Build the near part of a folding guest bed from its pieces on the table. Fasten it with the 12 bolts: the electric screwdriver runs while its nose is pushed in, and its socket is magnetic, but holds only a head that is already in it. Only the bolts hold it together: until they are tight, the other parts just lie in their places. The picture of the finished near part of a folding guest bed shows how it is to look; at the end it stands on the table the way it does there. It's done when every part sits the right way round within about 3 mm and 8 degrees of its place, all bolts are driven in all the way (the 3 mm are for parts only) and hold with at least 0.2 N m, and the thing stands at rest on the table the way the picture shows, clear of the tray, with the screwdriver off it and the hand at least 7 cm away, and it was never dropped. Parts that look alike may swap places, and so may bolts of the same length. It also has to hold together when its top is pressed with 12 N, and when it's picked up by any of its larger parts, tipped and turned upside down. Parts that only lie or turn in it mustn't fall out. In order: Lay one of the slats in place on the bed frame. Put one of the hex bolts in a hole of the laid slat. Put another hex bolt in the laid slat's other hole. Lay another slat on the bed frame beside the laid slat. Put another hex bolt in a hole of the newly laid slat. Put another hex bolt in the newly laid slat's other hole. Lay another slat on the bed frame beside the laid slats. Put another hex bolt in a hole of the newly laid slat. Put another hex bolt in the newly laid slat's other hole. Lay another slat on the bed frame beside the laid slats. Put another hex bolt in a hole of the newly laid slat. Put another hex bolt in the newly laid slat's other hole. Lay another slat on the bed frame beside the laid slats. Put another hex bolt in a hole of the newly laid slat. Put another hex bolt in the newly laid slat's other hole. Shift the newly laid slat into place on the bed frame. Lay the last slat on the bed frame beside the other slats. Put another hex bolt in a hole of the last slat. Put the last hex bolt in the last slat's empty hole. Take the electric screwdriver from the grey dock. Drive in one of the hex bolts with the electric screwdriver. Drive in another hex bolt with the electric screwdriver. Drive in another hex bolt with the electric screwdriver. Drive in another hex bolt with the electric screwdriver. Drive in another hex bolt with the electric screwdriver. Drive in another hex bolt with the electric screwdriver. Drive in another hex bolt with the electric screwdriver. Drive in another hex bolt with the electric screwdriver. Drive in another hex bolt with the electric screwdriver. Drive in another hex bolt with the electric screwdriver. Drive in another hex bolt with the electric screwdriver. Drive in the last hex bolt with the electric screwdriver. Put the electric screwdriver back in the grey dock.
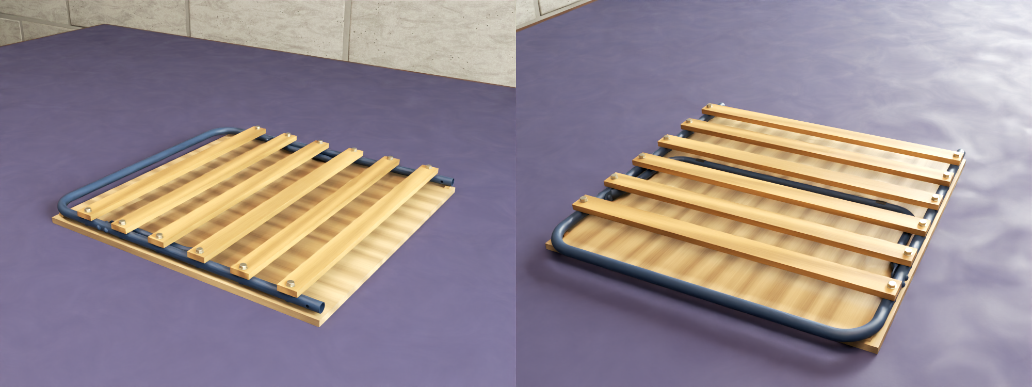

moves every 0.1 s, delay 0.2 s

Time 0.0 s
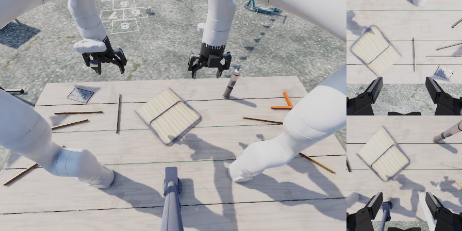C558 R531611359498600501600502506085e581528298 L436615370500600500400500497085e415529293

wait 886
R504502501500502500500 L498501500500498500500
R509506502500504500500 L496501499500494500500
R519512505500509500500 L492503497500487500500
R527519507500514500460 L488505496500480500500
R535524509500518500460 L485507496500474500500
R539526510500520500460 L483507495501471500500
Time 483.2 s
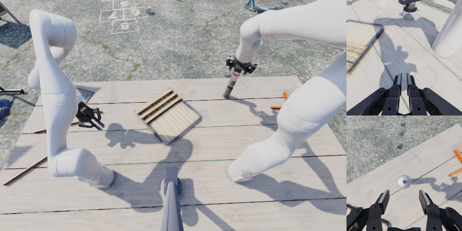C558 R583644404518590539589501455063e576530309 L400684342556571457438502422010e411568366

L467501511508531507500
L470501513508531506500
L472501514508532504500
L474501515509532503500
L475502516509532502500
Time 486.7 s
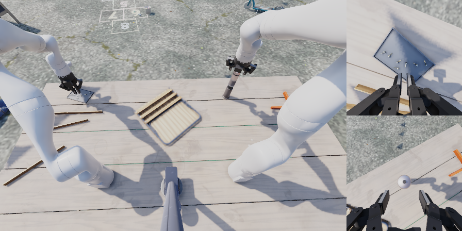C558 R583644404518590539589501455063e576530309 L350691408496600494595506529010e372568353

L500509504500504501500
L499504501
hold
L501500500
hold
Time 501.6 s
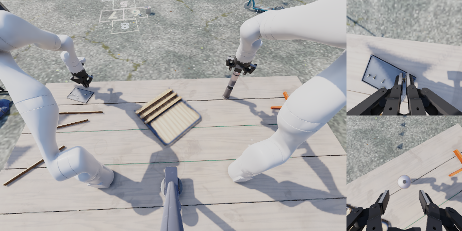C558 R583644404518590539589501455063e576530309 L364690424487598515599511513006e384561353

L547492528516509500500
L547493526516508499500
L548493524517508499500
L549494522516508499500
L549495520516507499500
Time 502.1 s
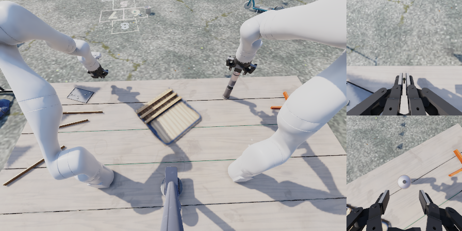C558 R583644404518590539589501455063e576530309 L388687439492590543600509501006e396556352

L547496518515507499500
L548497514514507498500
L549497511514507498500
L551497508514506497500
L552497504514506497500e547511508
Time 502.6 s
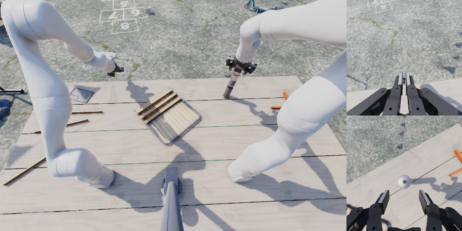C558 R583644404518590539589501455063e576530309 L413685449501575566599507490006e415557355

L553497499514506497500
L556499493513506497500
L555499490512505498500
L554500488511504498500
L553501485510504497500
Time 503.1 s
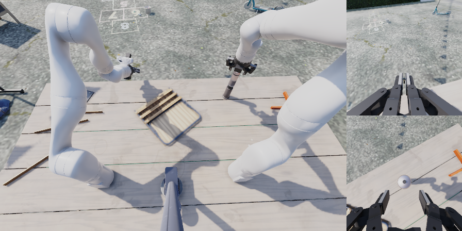C558 R583644404518590539589501455063e576530309 L441683449513557581598505480006e437563358

L550503482509504497500
L549502479509503497500
L548503475508503497500
L547503472507503497500
L545504471506503498500
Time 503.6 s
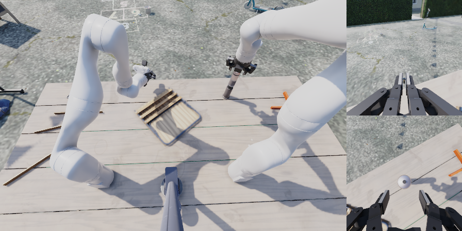C558 R583644404518590539589501455063e576530309 L468683440522542588597504474006e457571357

L546505469505502498500
L543507467504501498500
L542507465504501498500
L540507464503501498500
L539508463503501498500
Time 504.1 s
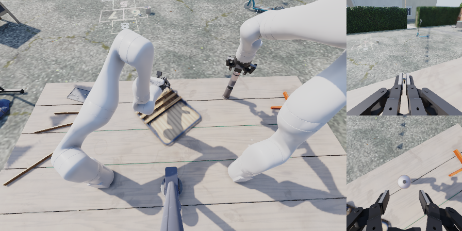C558 R583644404518590539589501455063e576530309 L491684424527533591596503471006e476579350

L537509463502501498500
L532512466501501499500
L524512474502500499500
L515514482
L508513491
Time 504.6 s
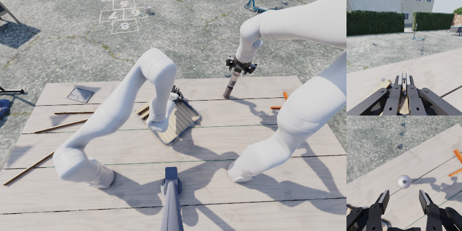C558 R583644404518590539589501455063e576530309 L509689406530529591595501469006e492587339

L503509498
L500506500
hold
hold
hold
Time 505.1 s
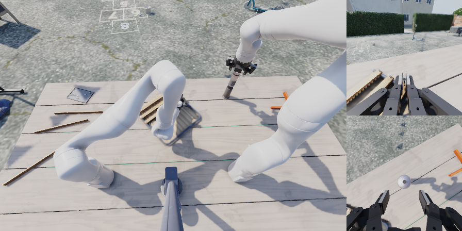C558 R583644404518590539589501455063e576530309 L512694403529527592595501469006e496592338

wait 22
L500502499
L500505498
L500506499
L501505503
L500503503
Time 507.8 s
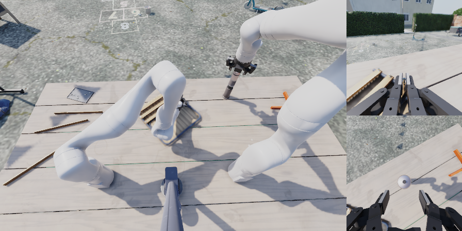C558 R583644404518590539589501455063e576530309 L512695402529528591595501469006e496594338

L499503500
hold
hold
hold
hold
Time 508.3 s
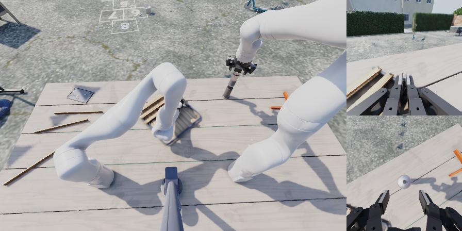C558 R583644404518590539589501455063e576530309 L512696402529528591595501469006e496595339

L500500500
hold
hold
hold
hold
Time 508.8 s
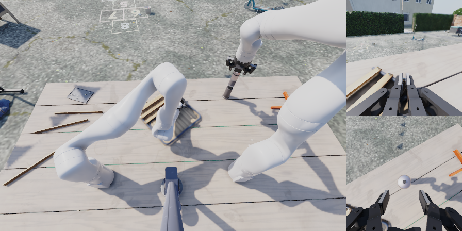C558 R583644404518590539589501455063e576530309 L512696403529528591595501469006e496595339

hold
hold
hold
hold
hold
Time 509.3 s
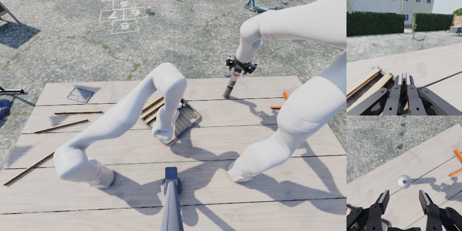C558 R583644404518590539589501455063e576530309 L512696402529528591595501469006e496595339

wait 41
L500500500500501500504
hold
L500500500500500500500
L500500500
hold
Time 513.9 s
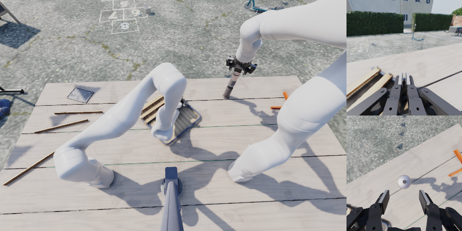C558 R583644404518590539589501455063e576530309 L512696402530528591595501468010e496595339

L500495500
L499488500
L494483502497500501500
L487483505493500502500
L477483510489501503500
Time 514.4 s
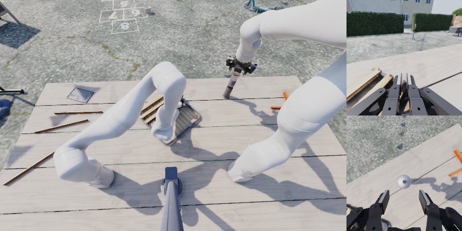C558 R583644404518590539589501455063e576530309 L512693402530528591595501468010e494590338

L468486510486502505522e445446514
L463490510485502505500
L464493508484503505500e434453512
L465495508485503505500
L466495509487503505500
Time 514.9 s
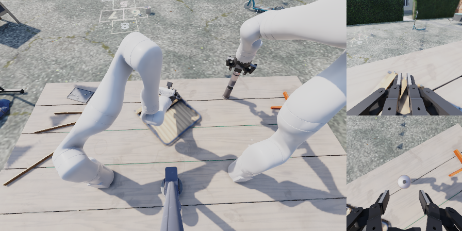C558 R583644404518590539589501455063e576530309 L498686406529548583594501466027e468566344

L469497507487503505500e447471499
L467497509487503505500e442475500
L468496507487504505500
L467497505487505505500e449482496
L467497504488505505500
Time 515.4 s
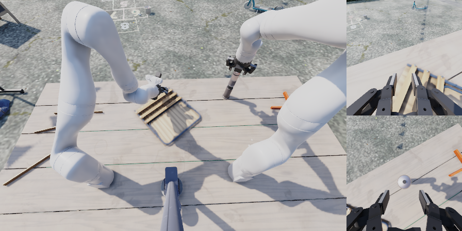C558 R583644404518590539589501455063e576530309 L480685410527568568592501462032e441551344

L465498505488505505500
L465499504488506505500
L462499505489506505500
L462500504489507506500
L461499504489508506500
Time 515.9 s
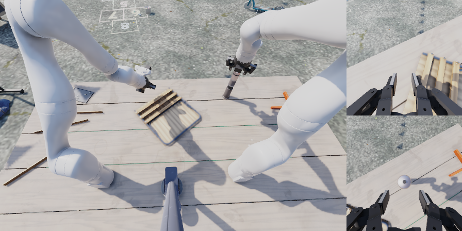C558 R583644404518590539589501455063e576530309 L462683412525583549588501453032e419546342

L458500502489509506500
L455501500489510506500
L453502499489511507500
L451502498489513508500e473510506
L449503497490514508500
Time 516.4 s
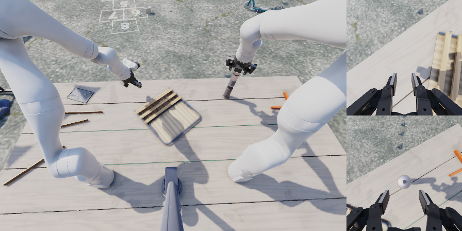C558 R583644404518590539589501455063e576530309 L440682412521593529579501439032e399549343

L447504495491515507500
L445505493492516507500
L445504492494517507500
L446505491495518507500
L447506491496518507500
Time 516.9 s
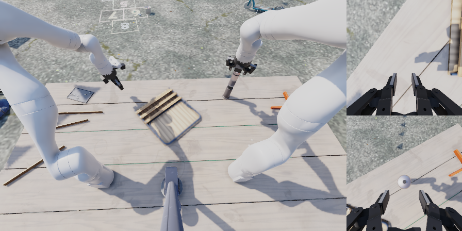C558 R583644404518590539589501455063e576530309 L411683410512599510560501420032e386553345

L448507489497519506500
L448507487497519505500
L450510484498519505500
L453511486499519504500
L459512486499517503500
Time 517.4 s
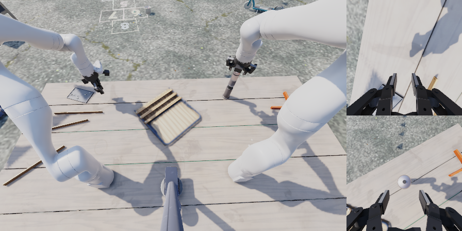C558 R583644404518590539589501455063e576530309 L383686404504600501530500405032e374557342

L467513488499514502500
L479513492500510501500
L488512495500506501500
L495508497
hold
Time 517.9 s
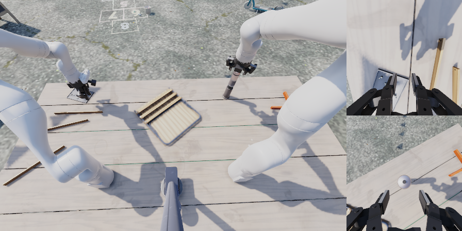C558 R583644404518590539589501455063e576530309 L366693398501600500505500400032e364561340

hold
hold
hold
hold
hold
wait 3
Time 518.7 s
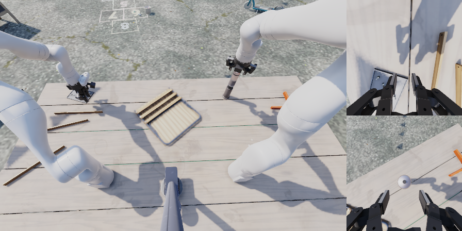C558 R583644404518590539589501455063e576530309 L365694398500600500503500400032e364561340

hold
hold
hold
L500501500
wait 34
L499499497
L498499490
L497499479
L496499468
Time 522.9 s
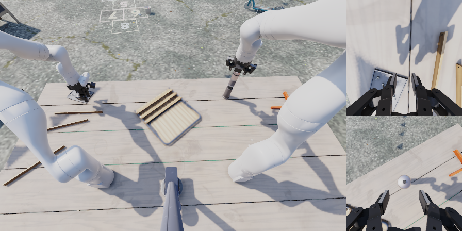C558 R583644404518590539589501455063e576530309 L365694397500600500503500400032e364561339

L496499462
L497500463
L498501469
L498502477
L498504485
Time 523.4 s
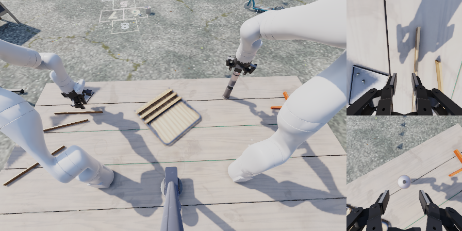C558 R583644404518590539589501455063e576530309 L363694380500600500503500400032e364554328

L499508491
L499511495
L500511498
L500508498
L500504495
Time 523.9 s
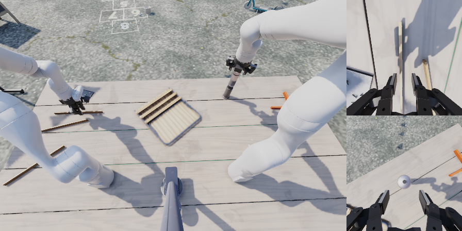C558 R583644404518590539589501455063e576530309 L362697374500600500504500400032e362555328

L500502492
L500501492
L499500494
hold
hold
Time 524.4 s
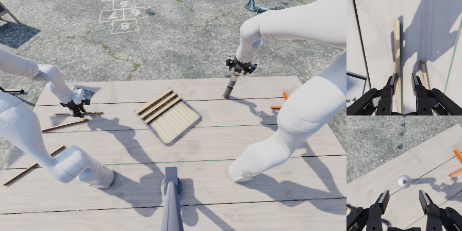C558 R583644404518590539589501455063e576530309 L362699371500600500503500400032e362554327

hold
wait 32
L500500503
L500500506
L500502507
L499504506
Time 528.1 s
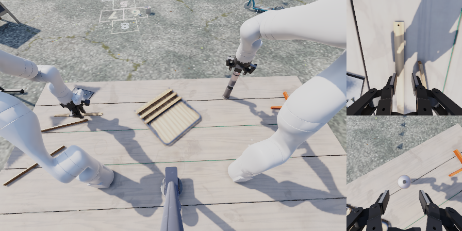C558 R583644404518590539589501455063e576530309 L362699372500600500503500400032e362554328

L499505504
L499506502
L500505500
hold
L500500500
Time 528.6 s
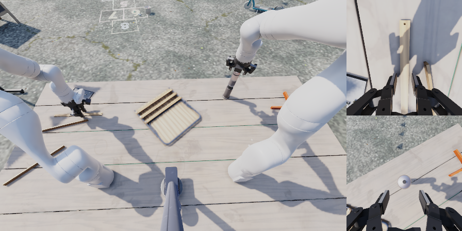C558 R583644404518590539589501455063e576530309 L362702374500600500504500400032e361557330

L499500500500500500478
hold
hold
hold
hold
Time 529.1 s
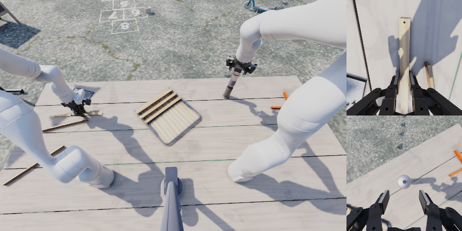C558 R583644404518590539589501455063e576530309 L362702374500600500503500400017e361557330

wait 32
L501498500
L502492500
L507484500500498500500
L519479501500494500500
L534480501500491500500
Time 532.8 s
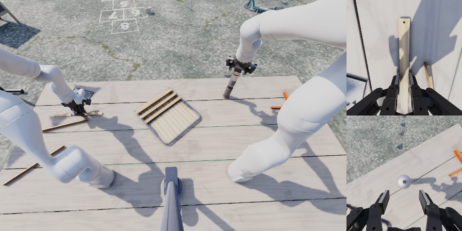C558 R583644404518590539589501455063e576530309 L362700374500600500504500400017e363554328

L545482501500489500500
L551485500500488500500
L554487502500488500500
L555490503500488500500
L554491503500489499500
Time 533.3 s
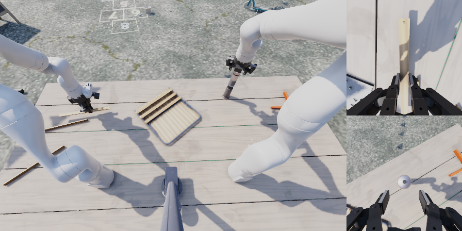C558 R583644404518590539589501455063e576530309 L383690374500600500522500402017e380546329

L554492502500489499500
L554493503500490499500
L555496502500491500500
L554496502500491500500
L555496501500491500500
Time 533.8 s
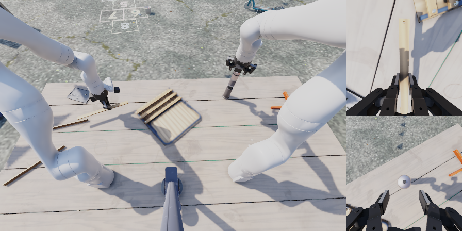C558 R583644404518590539589501455063e576530309 L412686375500600500541500409017e398542333

L555497501500492499500
L556498501500493499500
L555499501500493500500
L555500502500494500500
L554501503500495500500
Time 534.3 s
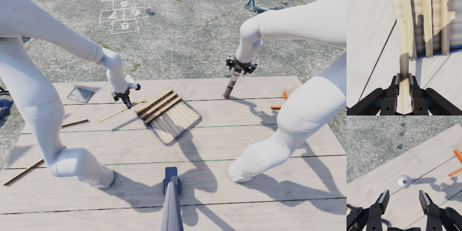C558 R583644404518590539589501455063e576530309 L441685376500600500554500416017e416543337

L553501502500495500500
L553502502500495500500
L554503502500496500500
L555505502500497500500
L555507501501498499500
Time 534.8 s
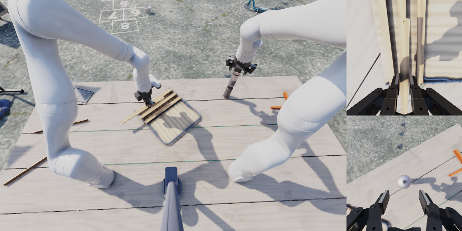C558 R583644404518590539589501455063e576530309 L469685377499600500563500422017e433548342

L553510501501498499500
L546512501
L536514501500499500500
L523516501
L510515501
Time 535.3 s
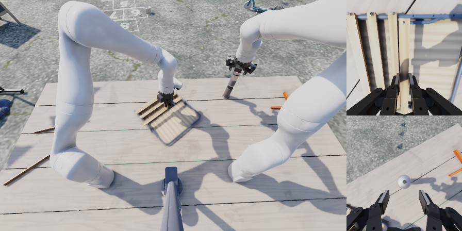C558 R583644404518590539589501455063e576530309 L495690377500600500565500424017e451557346

L502510501
L499505500
L500501500
hold
hold
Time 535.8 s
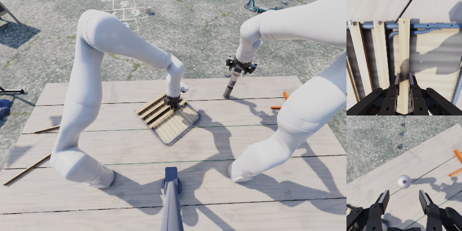C558 R583644404518590539589501455063e576530309 L499695378500600500566500425017e454560348

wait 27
L500502499
L499503499
L499504499
L500504500
hold
L500502500
